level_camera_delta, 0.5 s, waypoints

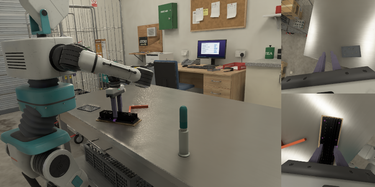R -161 427 1221, 1 100 0, -44 0 -90, 46. L -512 220 1577, 0 92 38, 83 21 -51, 21. Base. Camera 472, -1 25 97, 100 6 0

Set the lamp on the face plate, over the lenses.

R499504499501500501489 L500501500500500500500 B500500500
